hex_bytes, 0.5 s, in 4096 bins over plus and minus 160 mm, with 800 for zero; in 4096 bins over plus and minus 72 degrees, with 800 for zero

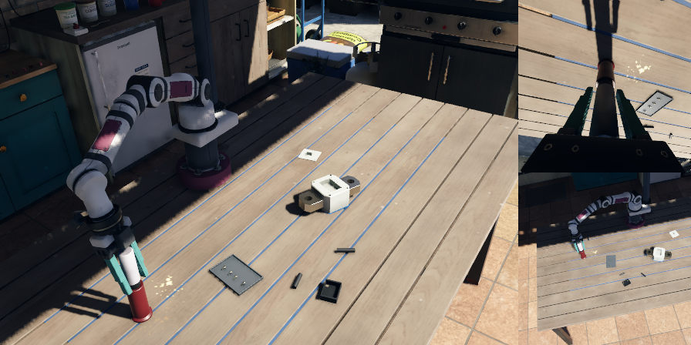R -296 746 726, 21 97 -11, 45 0 89, 44. Camera 860, -2 56 83, 100 4 0

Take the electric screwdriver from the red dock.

8008098037FA7FF803FFF
